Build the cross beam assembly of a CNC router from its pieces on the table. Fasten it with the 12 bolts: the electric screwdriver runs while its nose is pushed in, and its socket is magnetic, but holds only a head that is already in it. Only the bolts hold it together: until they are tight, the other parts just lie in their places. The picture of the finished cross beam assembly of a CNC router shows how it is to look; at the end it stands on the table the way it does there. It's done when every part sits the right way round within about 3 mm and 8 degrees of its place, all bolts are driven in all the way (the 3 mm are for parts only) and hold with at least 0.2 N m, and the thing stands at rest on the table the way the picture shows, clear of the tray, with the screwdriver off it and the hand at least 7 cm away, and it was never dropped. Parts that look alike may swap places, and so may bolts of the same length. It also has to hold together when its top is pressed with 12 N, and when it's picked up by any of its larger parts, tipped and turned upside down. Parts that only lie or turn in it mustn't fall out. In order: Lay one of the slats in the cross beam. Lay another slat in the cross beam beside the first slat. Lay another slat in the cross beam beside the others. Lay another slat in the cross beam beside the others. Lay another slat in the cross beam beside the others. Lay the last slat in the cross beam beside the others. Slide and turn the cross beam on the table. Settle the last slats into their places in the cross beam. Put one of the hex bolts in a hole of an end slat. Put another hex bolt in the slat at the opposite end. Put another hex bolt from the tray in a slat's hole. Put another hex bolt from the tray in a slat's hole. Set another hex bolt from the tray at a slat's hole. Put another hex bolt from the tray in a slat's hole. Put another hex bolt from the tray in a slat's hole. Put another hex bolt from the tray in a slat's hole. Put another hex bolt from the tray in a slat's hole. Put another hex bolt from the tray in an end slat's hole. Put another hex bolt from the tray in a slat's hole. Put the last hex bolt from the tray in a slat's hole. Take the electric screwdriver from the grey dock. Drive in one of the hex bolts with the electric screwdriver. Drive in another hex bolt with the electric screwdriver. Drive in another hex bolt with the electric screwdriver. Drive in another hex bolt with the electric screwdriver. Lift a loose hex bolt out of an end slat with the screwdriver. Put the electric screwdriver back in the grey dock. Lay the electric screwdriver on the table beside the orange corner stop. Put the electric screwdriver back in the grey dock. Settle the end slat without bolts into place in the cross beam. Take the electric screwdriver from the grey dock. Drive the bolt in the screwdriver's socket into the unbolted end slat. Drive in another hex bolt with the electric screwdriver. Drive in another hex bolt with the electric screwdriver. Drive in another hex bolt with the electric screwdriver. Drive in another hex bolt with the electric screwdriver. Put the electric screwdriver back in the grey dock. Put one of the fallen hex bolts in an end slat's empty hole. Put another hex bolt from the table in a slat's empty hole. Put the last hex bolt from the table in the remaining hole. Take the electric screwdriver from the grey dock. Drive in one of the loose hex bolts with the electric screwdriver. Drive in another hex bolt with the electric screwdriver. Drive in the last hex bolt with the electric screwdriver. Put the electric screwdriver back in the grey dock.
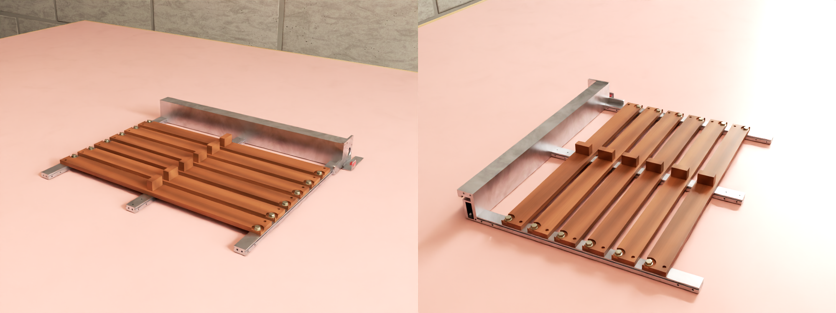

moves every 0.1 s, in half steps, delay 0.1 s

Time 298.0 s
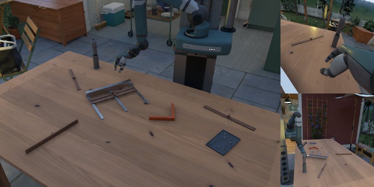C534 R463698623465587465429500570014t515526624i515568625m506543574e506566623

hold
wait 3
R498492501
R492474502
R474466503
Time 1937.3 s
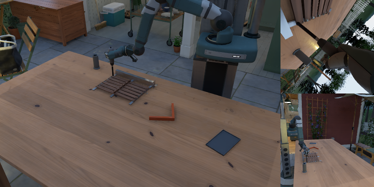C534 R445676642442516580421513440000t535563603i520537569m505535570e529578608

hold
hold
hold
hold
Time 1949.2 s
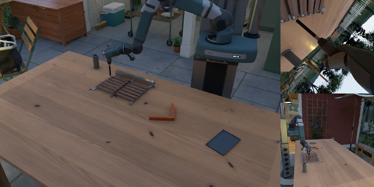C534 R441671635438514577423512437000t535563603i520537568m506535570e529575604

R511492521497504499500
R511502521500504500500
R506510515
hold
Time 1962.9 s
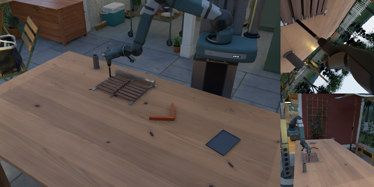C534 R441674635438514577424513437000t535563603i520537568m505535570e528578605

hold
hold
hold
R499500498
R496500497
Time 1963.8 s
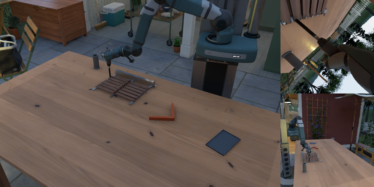C534 R440674635438513577424513436000t535563603i520537568m505535570e528578604

R513500507
R505500497500500500500
R495500496
R493500504
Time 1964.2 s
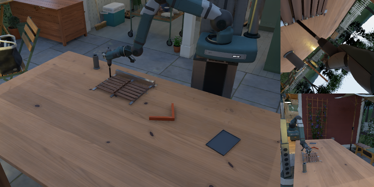C534 R441674635438513577424512437000t535563603i520537568m505535570e528578605

R498500508
R505502502
R504502495i501509490
R496502497
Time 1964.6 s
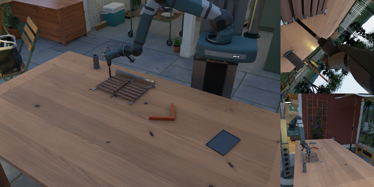C534 R441674636438513578423512437000t535563603i520537568m505535570e528578605

R494502501m501508486
R500502500
hold
hold
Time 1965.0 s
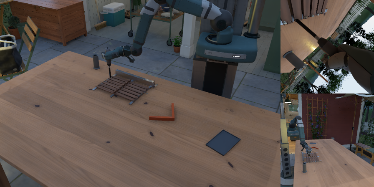C534 R440674635438514577424513437000t535563603i520537568m506535570e528578605

hold
hold
hold
Ri500509490
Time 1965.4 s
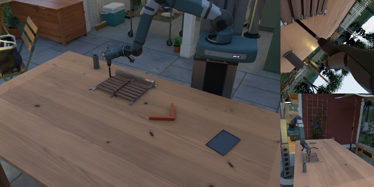C534 R440674635438513577424513437000t535563603i520537568m506535570e528578605

R501502497
R502502495
R502502495
R500502496
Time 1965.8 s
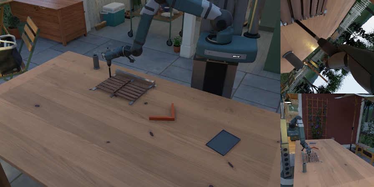C534 R441674635438513577424513436000t535563603i520537568m506535570e528578604

R501502502i500509491
R501502511
R503502510498502501500
R506502499
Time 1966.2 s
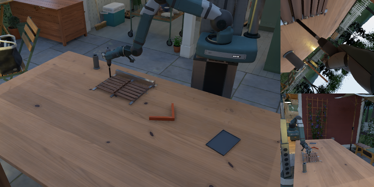C534 R441674636438513578423513437000t535563603i520537568m506535570e528578605

R502502495
R491502500
R493502504
R504502503
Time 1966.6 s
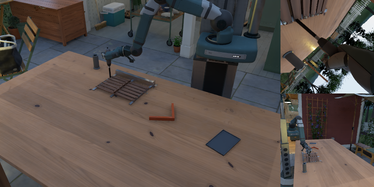C534 R440674635438514577423512437000t535563603i520537568m506535570e528578605

R506502499
R497502495
hold
R500502500
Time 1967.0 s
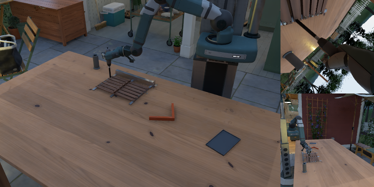C534 R440674635438514577424512437000t535563603i520537568m506535570e528578605

hold
R503502501m500508486
hold
hold
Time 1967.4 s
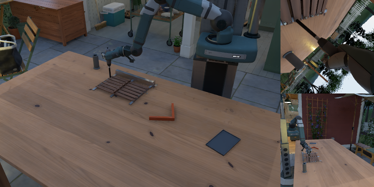C534 R440674635438514577424512437000t535563603i520537568m505535570e528578605

hold
hold
R502502499
R505502497500500500500
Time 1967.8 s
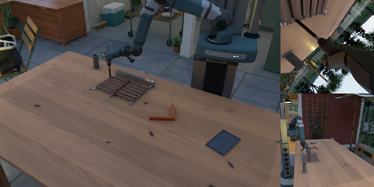C534 R440674635438514577424512437000t535563603i520537568m505535570e528578605

R505502497
R505502497
R499502503i501509490
R491500509
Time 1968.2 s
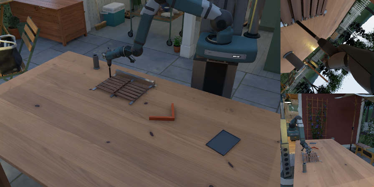C534 R441674635438514577424512437000t535563603i520537568m505535570e528578604

R498500508
R507500501
R503500496
R493502495
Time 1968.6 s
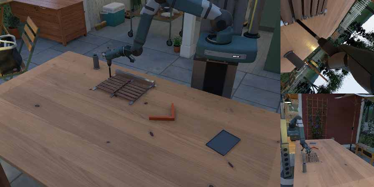C534 R441674635438514578423512437000t535563603i520537568m505535570e528578605

R495502498
R504502503i500509491
R505502502m501508486
R502502495
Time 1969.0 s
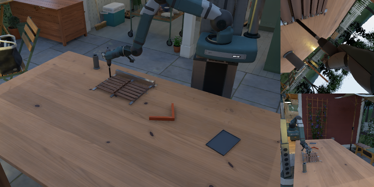C534 R441674635438514577423512437000t535563603i520537568m505535570e528578605

hold
R500502500
hold
R501502502
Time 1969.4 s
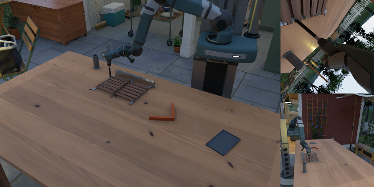C534 R441674635438514577424512437000t535563603i520537568m505535570e528578605

hold
hold
hold
hold
hold
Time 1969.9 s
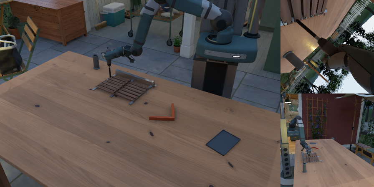C534 R441674635438514577424512437000t535563603i520537568m506535570e528578605

hold
hold
hold
hold
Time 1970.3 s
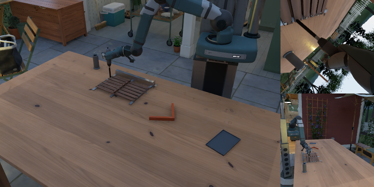C534 R441674635438514577424512437000t535563603i520537568m506535570e528578605

hold
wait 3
R500502500
R496502502
R495502503
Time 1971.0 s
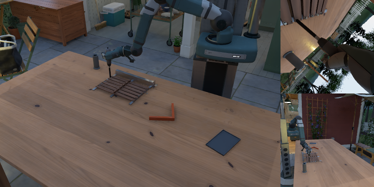C534 R440674635438514577424512437000t535563603i520537568m506535570e528578605

R496502502
hold
hold
hold
hold
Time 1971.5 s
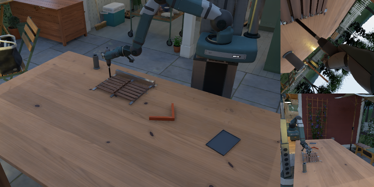C534 R440674635438514577424512437000t535563603i520537568m506535570e528578605

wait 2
R498502501
hold
R498502501
hold
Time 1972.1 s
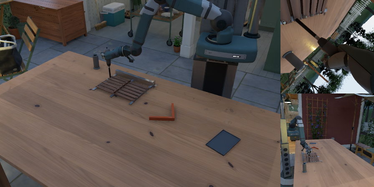C534 R439674635438514577424513437000t535563603i520537568m506535570e528578605

hold
hold
hold
hold
hold
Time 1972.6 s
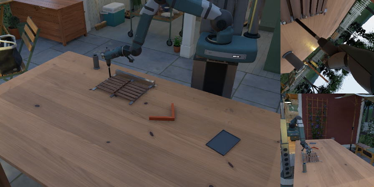C534 R439674635438514577424513437000t535563603i520537568m506535570e528578605

R500502500501500502500
R501502497
R502502495
R503502496
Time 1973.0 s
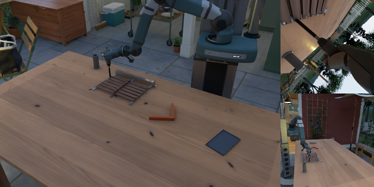C534 R440674635438514577424513436000t535563603i520537568m506535570e528578605

hold
hold
Ri501509491
hold
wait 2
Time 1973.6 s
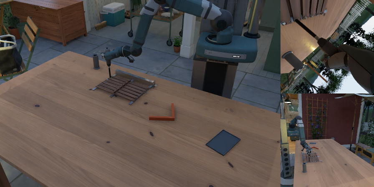C534 R440674635438513577424513436000t535563603i520537568m505535570e528578604

R502502499
R505502497498500501500
R507502496
hold
hold
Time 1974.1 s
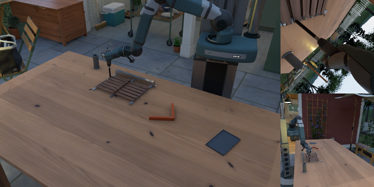C534 R440674634438513577424513436000t535563603i520537568m505535570e528578604

hold
R502502499498500501500
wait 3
R503502501i500509491
R505504504
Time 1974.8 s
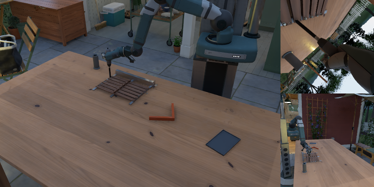C534 R441674634437513577424513436000t535563603i520537568m505535570e528578604

R507504508498502501500
hold
R503502501
Rm500508486
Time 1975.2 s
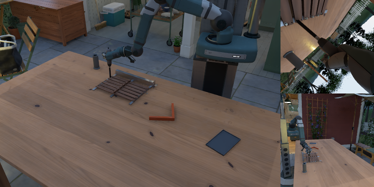C534 R441674635438513577424512437000t535563603i520537568m506535570e528578605

hold
hold
hold
hold
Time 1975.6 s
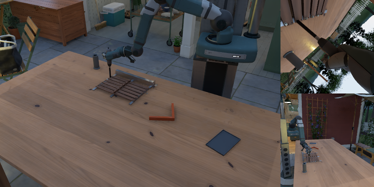C534 R441674635438513577424512437000t535563603i520537568m505535570e528578605

R501502502
R499502507
R500502509
hold
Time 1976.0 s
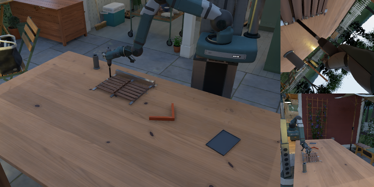C534 R441674636439513578423512437000t535563603i520537568m505535570e528578605

hold
R501502502502500499500
hold
hold
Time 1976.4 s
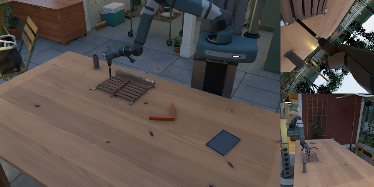C534 R441674636439514578423512437000t535563603i520537568m505535570e528578605

hold
Rm501508486
R496502502
R492502502
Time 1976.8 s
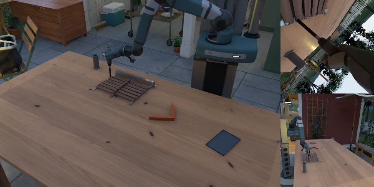C534 R441674636439514578423512437000t535563603i520537568m506535570e528578605

R494502501
hold
hold
hold
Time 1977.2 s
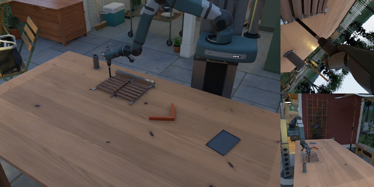C534 R440674636439514578423512437000t535563603i520537568m506535570e528578605

hold
hold
hold
R498502501
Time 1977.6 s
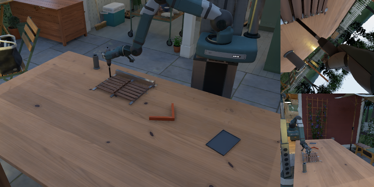C534 R440674636439514578423512437000t535563603i520537568m506535570e528578605

R495502498
R493502495501498502500
hold
R497502499
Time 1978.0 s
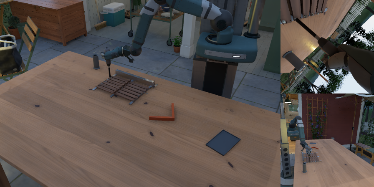C534 R439674636438514577423512437000t535563603i520537568m506535570e528579605

hold
hold
hold
hold
hold
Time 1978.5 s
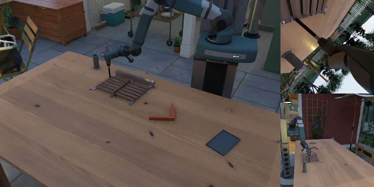C534 R439674636438514577424512437000t535563603i520537568m506535570e528579605

Ri501509491m500508486
R504502500
R508502498
R508502498
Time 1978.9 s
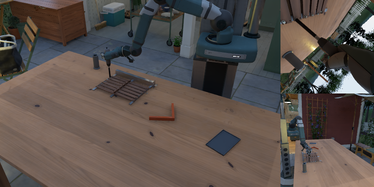C534 R440674635438514577424512437000t535563603i520537568m505535570e528579605

R504502500500500500500
hold
R501502502
hold
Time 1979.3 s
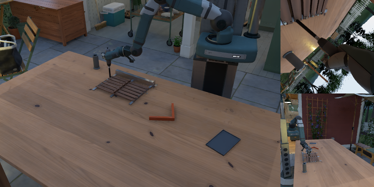C534 R440674635438513577424513437000t535563603i520537568m505535570e528578605

hold
hold
Ri500509491
hold
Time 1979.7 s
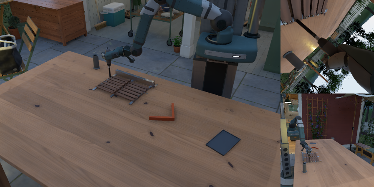C534 R440674635438514577424512437000t535563603i520537568m505535570e528578605

R500504500
R500506500
hold
Rm501508486
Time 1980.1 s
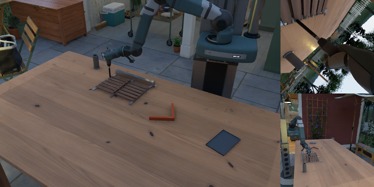C534 R440675635438514577424512437000t535563603i520537568m505535570e528579605

R502504499
hold
R500506500
hold
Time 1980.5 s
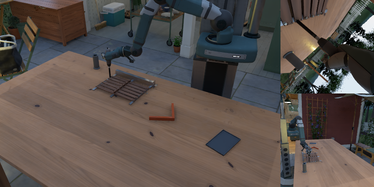C534 R440675635438514577424512437000t535563603i520537568m505535570e528579605

hold
hold
hold
hold
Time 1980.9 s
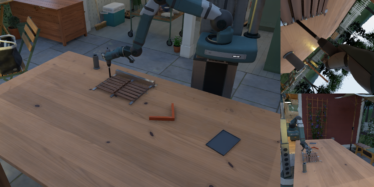C534 R440675635438514577424512437000t535563603i520537568m505535570e528579605

hold
hold
hold
hold
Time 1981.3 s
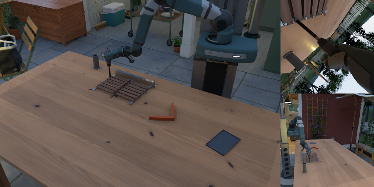C534 R440675635438514577424512437000t535563603i520537568m505535570e527579605

hold
Ri501509491
hold
hold
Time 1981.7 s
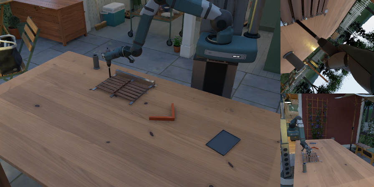C534 R440675635438514577424513437000t535563603i520537568m505535570e527579605

hold
hold
R503506501
hold
